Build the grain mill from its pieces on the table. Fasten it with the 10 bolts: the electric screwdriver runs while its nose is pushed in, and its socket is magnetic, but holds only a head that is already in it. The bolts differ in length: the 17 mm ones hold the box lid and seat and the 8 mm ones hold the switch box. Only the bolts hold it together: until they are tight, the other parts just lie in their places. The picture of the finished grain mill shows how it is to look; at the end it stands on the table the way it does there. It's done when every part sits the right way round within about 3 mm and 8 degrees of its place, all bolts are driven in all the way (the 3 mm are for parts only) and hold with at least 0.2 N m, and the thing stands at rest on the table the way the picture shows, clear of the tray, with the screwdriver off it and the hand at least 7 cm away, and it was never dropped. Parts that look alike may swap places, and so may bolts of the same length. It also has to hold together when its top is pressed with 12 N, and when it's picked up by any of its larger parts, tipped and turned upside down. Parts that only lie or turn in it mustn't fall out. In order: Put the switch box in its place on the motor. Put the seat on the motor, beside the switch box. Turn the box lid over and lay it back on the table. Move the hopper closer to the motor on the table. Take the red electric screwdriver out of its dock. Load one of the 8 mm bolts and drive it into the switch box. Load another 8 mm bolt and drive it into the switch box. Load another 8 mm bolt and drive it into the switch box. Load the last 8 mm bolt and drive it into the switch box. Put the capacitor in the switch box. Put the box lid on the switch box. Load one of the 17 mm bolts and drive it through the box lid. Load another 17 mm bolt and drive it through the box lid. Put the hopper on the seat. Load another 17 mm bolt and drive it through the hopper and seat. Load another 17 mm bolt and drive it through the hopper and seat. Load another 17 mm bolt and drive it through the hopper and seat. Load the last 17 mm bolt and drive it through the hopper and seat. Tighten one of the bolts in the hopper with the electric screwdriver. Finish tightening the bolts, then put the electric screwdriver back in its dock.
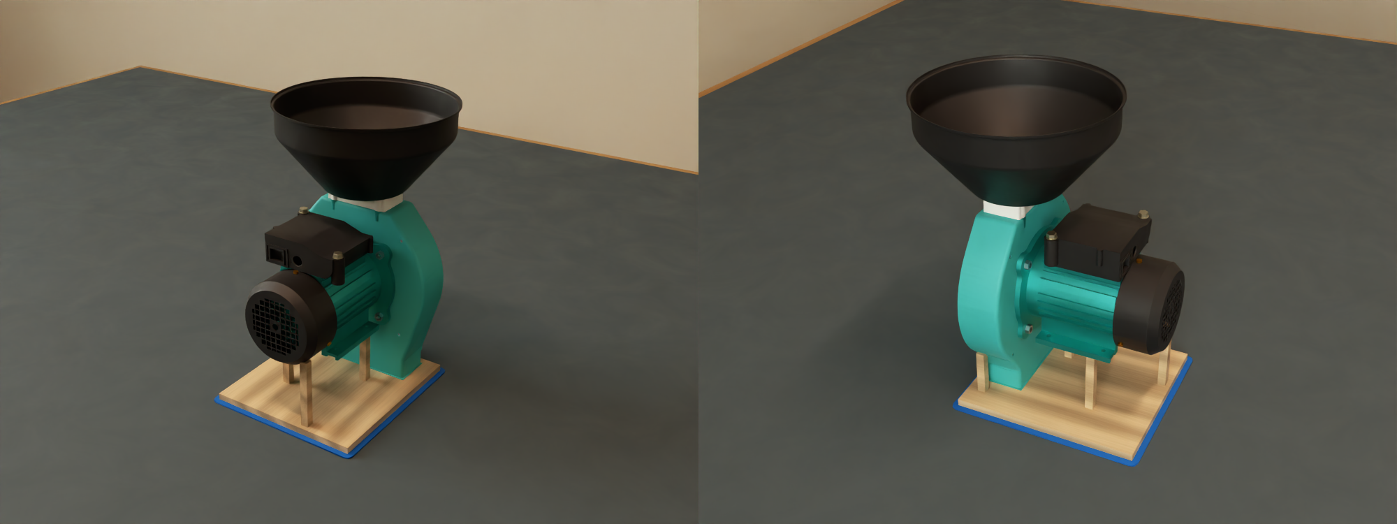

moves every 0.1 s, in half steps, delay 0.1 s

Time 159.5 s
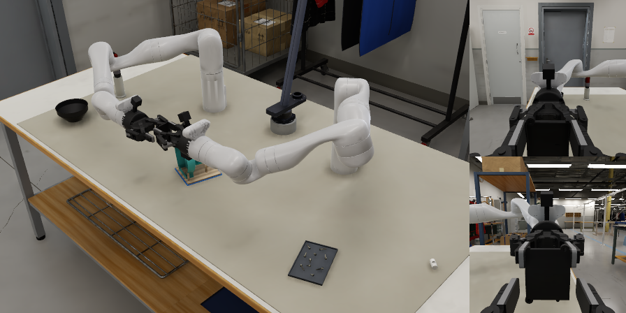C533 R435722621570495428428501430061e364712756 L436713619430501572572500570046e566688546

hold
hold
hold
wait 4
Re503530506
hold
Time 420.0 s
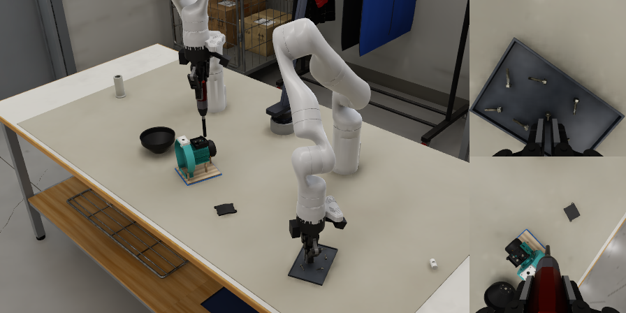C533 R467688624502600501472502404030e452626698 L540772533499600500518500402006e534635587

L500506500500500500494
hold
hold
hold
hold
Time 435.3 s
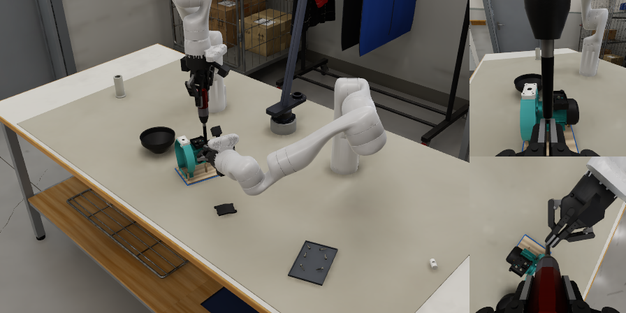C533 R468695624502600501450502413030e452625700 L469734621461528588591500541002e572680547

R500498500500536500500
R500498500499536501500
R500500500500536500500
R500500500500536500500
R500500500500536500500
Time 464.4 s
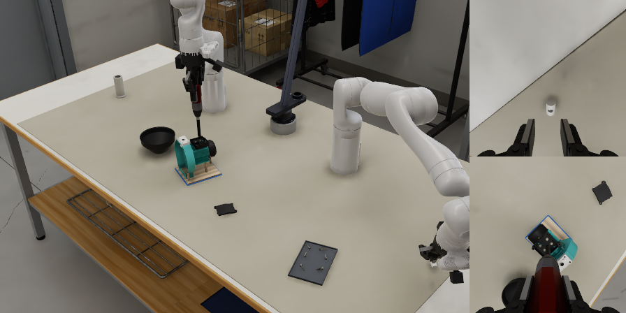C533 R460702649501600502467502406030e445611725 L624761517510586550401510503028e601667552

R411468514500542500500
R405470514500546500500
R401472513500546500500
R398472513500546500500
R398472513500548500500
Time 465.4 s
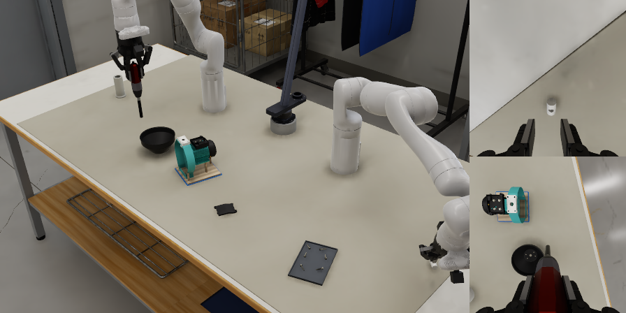C533 R411686657502600500409502459030e435612730 L624761517510586550401510503028e601667552

R404474513499544501500
R417476514500540500500
R434482511501532501500
R445488508501524501500
R467492502500516503500
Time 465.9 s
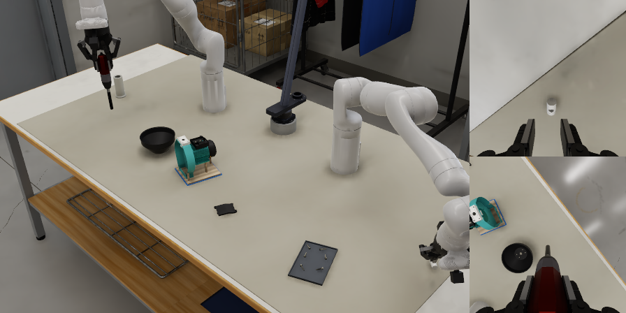C533 R388679660502600499400502495030e426618726 L624760517510586550401510503028e601667552

R484496502
R500498500500500500500
hold
hold
hold
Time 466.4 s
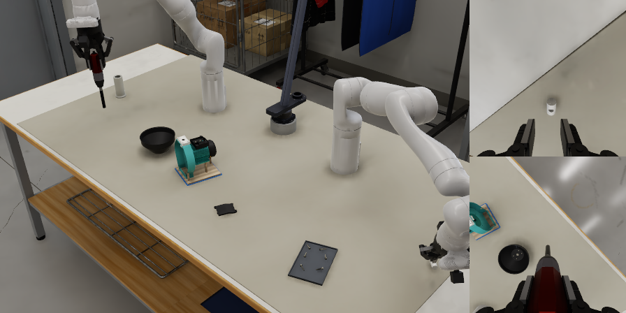C533 R384679661502600499400502502030e424619724 L624761517510586550401510503028e601667552

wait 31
L499502501
L499506504
L500512508
L500520514
L499528521
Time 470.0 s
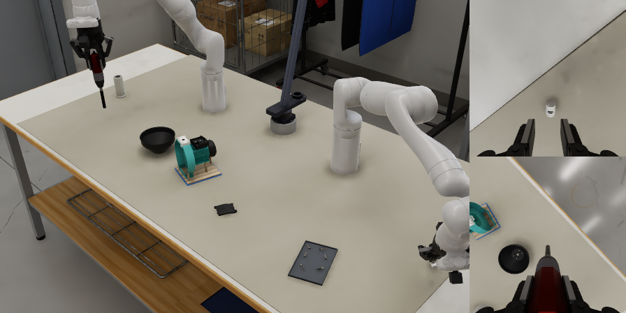C533 R384679661502600499400502502030e424619724 L624762518510586550401510503028e601666552

L499534524
L499534521
L500528520
L500522514
L502514510
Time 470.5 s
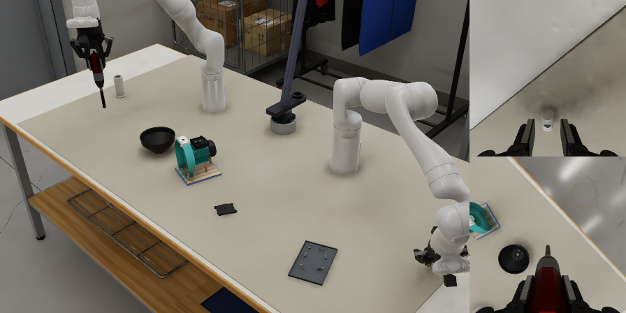C533 R384679661502600499400502502030e424619724 L623770524510586551401510503028e601664553

L500508506
hold
L500500500500502500478
hold
L500500500500500500500
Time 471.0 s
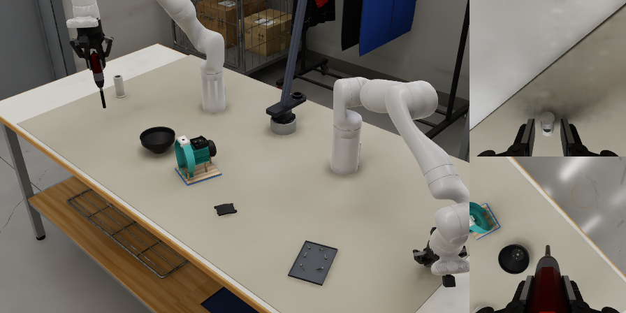C533 R384679661502600499400502502030e424619724 L624772525510586550401510504026e601664553

hold
hold
hold
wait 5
Le489502497
hold
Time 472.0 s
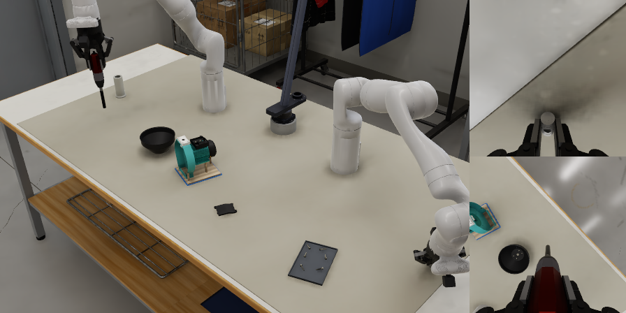C533 R384679661502600499400502502030e424619724 L624772525510586550401510503014e601664553

hold
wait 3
L500498500
L500494500
L500486500
L499476501499502501500
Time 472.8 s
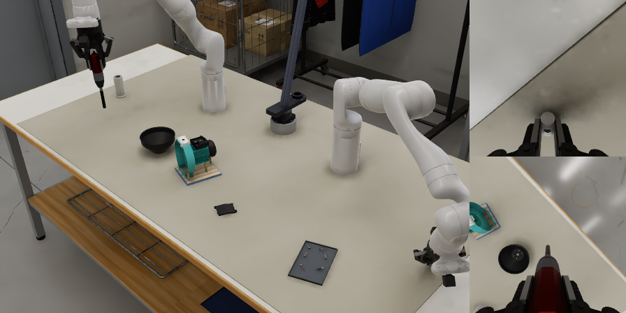C533 R384679661502600499400502502030e424619724 L624771525510586550401510503014e599664553

L493470504497506506500
L482470513496512513500
L471476522492520520500
L461484532488528530500
L452490537484536537500
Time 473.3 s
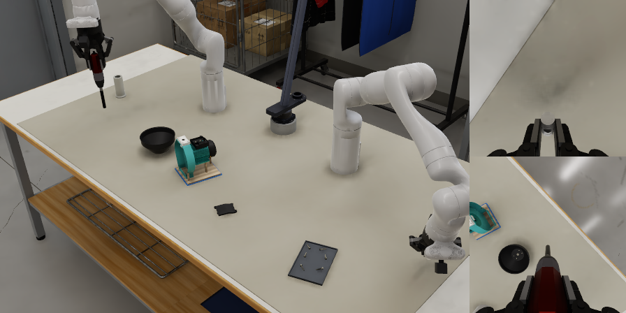C533 R384679661502600499400502502030e424620724 L618764529505590544402496518014e601650560

L445498545481540543500
L440498545479542544500
L443498545482540544500
L444498540482540544500
L445500542484540543500
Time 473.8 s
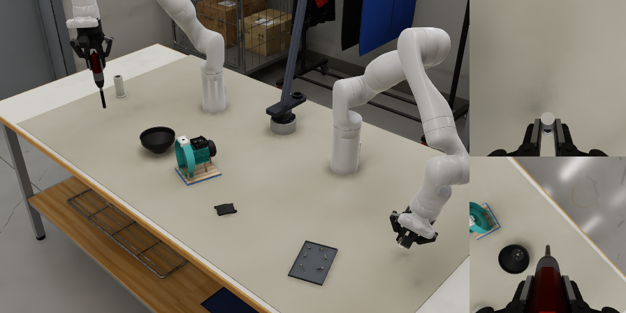C533 R384679661502600499400502502030e424620724 L604764539486594532419470551014e610637572

L444500543484540543500
L443502545484540543500
L443502545482540544500
L440502545482540544500e577522527
L438502543482540544500
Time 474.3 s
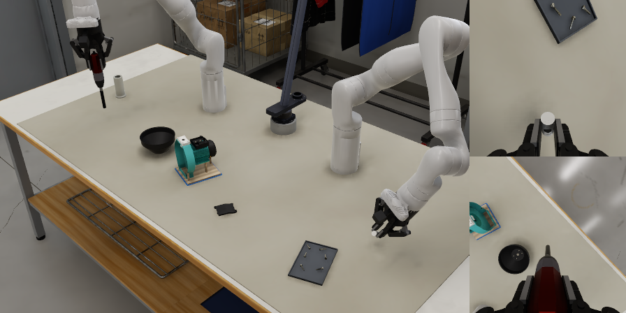C533 R384679661502600499400502502030e424620724 L588764550462588527459457580014e625635582

L437500545482542544500
L437502548482542547500
L437500548482544547500
L437502550482544547500
L439500552482544547500
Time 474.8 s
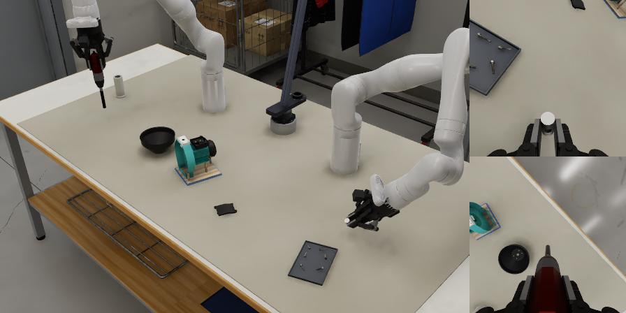C533 R384679661502600499400502502030e424620724 L571764562441574533510466594014e643646585

L440502553482544547500
L444504546484540543500
L450508543485536538500
L459512533488530530500
L471516524490522521500
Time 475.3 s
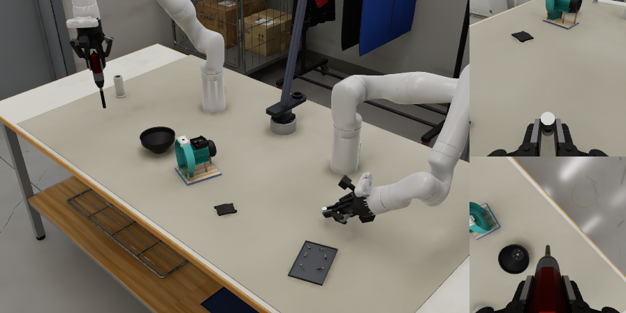C533 R384679661502600499400502502030e424619724 L556765576431554547553494585014e655671580

L482518513495514514500
L493518507
L499512501
hold
L500502500
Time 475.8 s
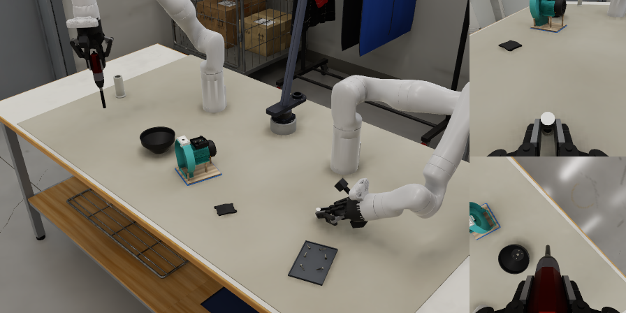C533 R384679661502600499400502502030e424619724 L554768578430551551558500581014e656678577

hold
L500500500500502500500
hold
L500500500
hold
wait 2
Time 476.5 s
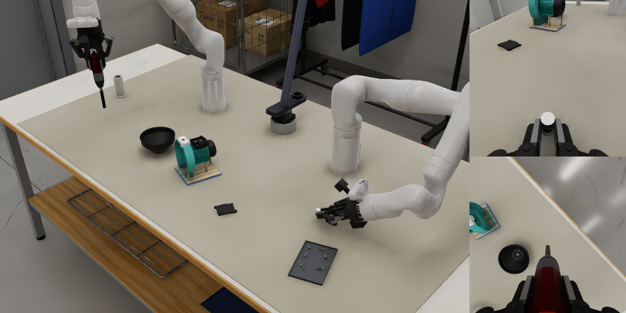C533 R384679661502600499400502502030e424619724 L554769578431551551559500581014e656678577

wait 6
L500502500
L500504500
L500506500
L500506500497500500500
L500508500
L500506500
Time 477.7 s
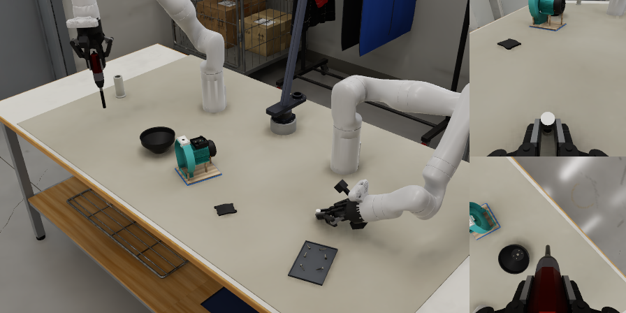C533 R384679661502600499400502502030e424619724 L554770578431551551559500581014e656678576

L500506500
L500506500
hold
L500502500499500499500
hold
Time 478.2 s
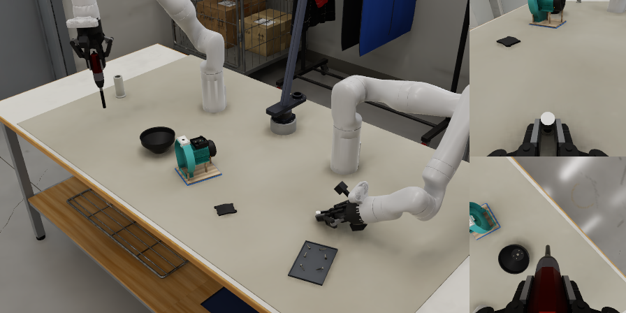C533 R384679661502600499400502502030e424619724 L554771578431551551559501581014e656679576

hold
L500502500
hold
Le506508503
hold
hold
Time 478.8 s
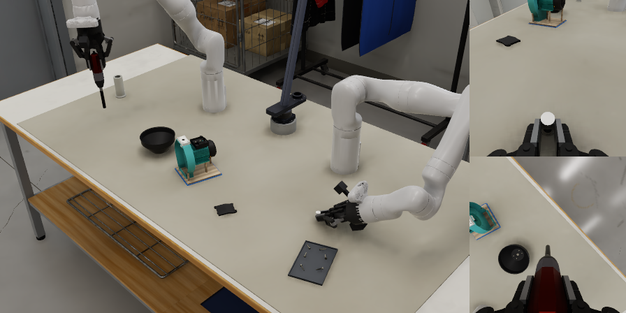C533 R384679661502600499400502502030e424619724 L554771578431552550559501581014e656679577

L500502500500500500514
L500502500500500500513
hold
hold
hold
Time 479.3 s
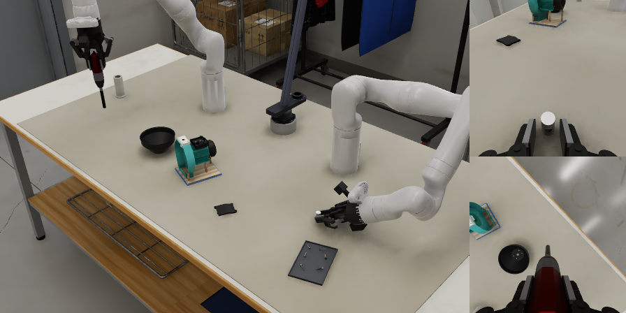C533 R384679661502600499400502502030e424619724 L554772578431552550559501581027e656680577

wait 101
L500498500
L503494497
L507488496
L511480491
L511472491500504500500
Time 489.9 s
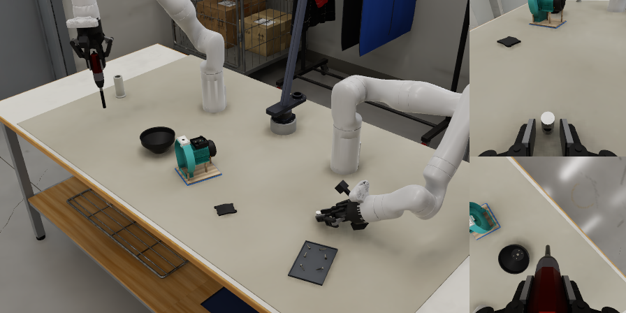C533 R384679661502600499400502502030e424619724 L555770577431552550559501581027e657679577

L510464490499512501500
L506460494496524501500
L500460497496536501500
L493462502494546500500
L487466504493556502500
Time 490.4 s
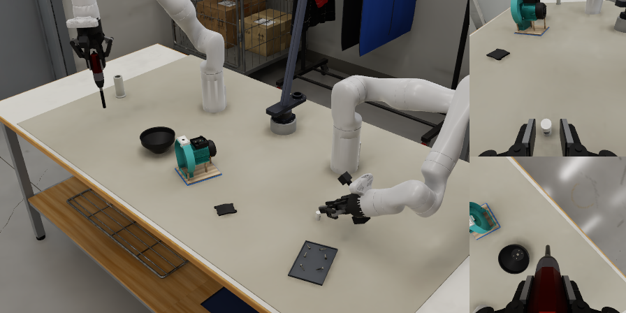C533 R384679661502600499400502502030e424620724 L556760576441553561573503568027e651673574

L483470506493564502500
L480474506493566502500
L482478507493568502500
L483484506492568500500
R500498500 L483488506492568500500
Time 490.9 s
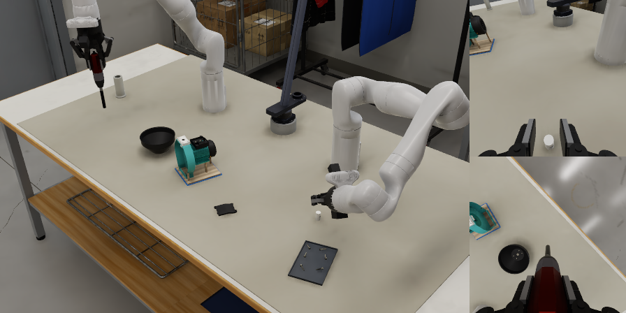C533 R384679661502600499400502502030e424620724 L553753578480558579598508518027e627671558

L483490506492566500500
L483494506493566502500
L482498505492568500500
L482502505492568500504
L480504503490566502500
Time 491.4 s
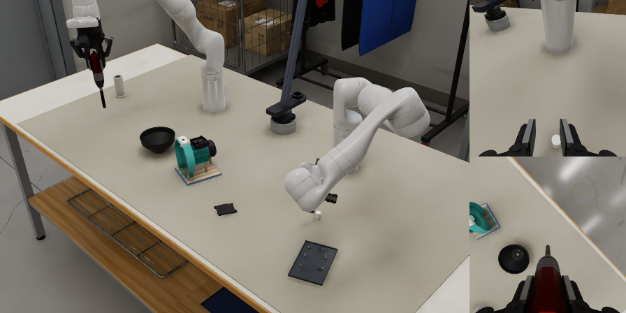C533 R384679661502600499400502502030e424620724 L549751579526564573591509460027e598670550

L482508502490566502500
L480510500490566502500
L482514502492568500500
L483520500490566502500
L482522502490564502500
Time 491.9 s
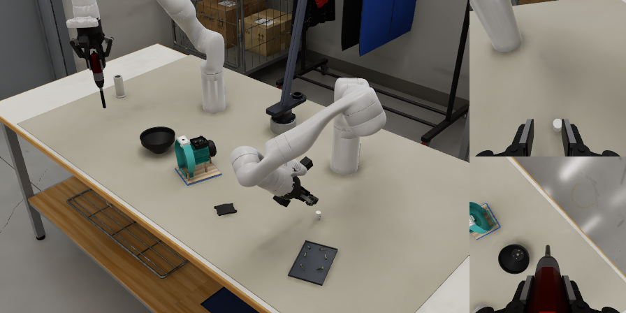C533 R384679661502600499400502502030e424620724 L545754579559569542554505416031e572669550

L484522499493556502503e432506512
R500498500 L484520499493548502500
L490516499494536500500
L490510502496526501497
hold
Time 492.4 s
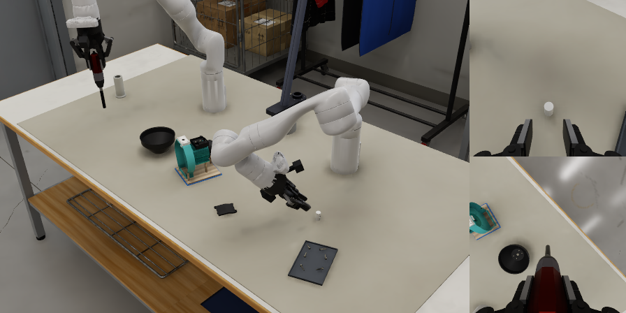C533 R384679661502600499400502502030e424620724 L542759579570571510514500401034e555669553

L497502500
hold
L500500500500500500500
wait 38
L503502500
L506506500
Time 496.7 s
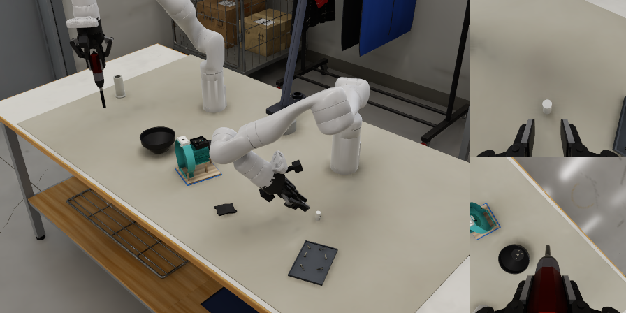C533 R384679661502600499400502502030e424620724 L541759579570571507511500401029e553669554

L510514501
L514522503
L520530503500500503500
L524534504
L524532504
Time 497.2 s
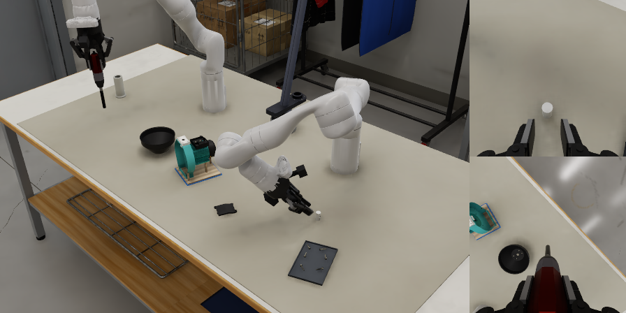C533 R384679661502600499400502502030e424620724 L545765579569572507511500401029e555671553

L520526503
L516518501
L510512501
L507508501
hold
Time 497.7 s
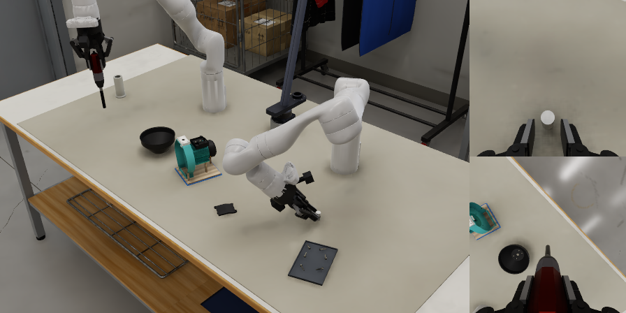C533 R384679661502600499400502502030e424620724 L549770580569572507510500401029e558674551

L500500500500500500478
hold
hold
hold
hold
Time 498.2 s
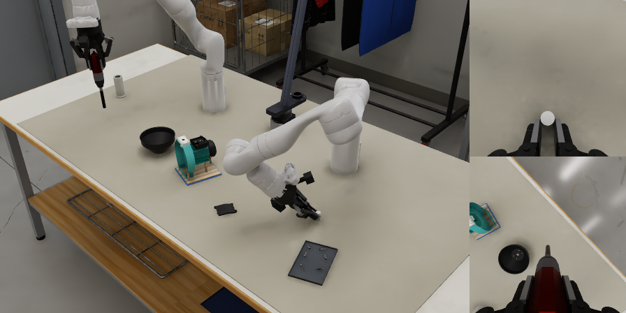C533 R384679661502600499400502502030e424620724 L550770580569572507510500401013e558674551

hold
hold
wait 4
Le464426537
hold
hold
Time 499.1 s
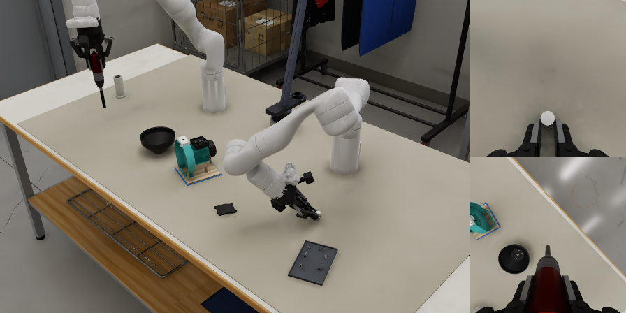C533 R384679661502600499400502502030e424620724 L549770580569572507510500401014e555669553

hold
hold
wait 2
L500498500
L500492500
L500484500
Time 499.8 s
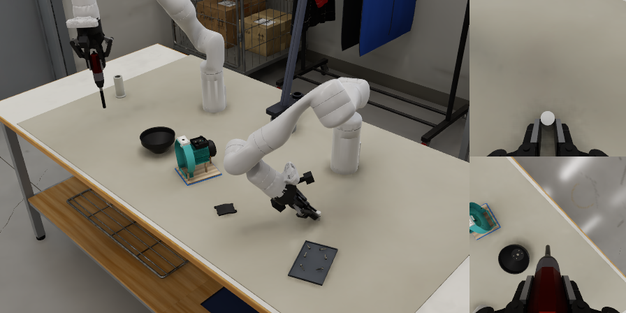C533 R384679661502600499400502502030e424620724 L550770580569572507510500401014e553665556

L496472501499498501500
L490464507493496502500
L479454516484492502500
L468450525475488503500
L457448533466484506500e460426561
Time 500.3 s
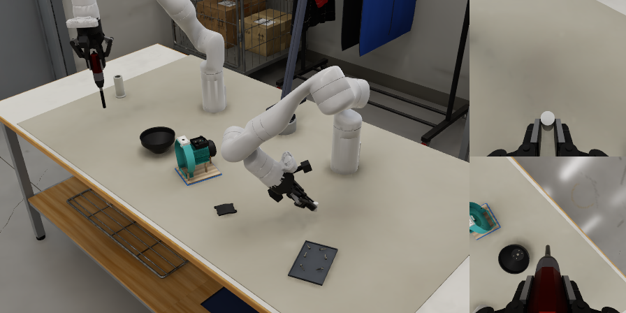C533 R384679661502600499400502502030e424620724 L547761582568574504515492401014e553658559

L448452542459480508500
L437454550452476512500e434406606
L429456556449472515500e428396637
L423454559448470519500e434400657
L426456559448468522500e447418658
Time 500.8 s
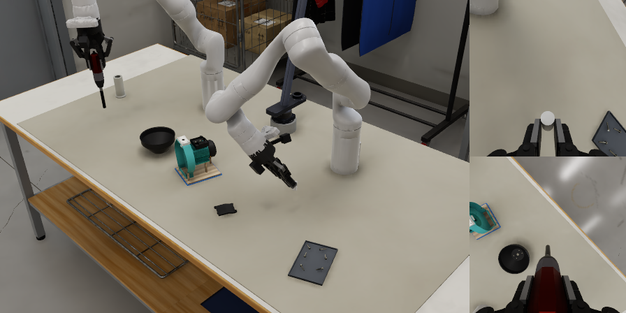C533 R384679661502600499400502502030e424620724 L531750595561578486537456418014e538636583

L424462558451470525500e458434652
L426468556454470525500e465452645
L427470555455470526500e471464639
L427470555455472529500e479474636
L429472556457472533500e485482633
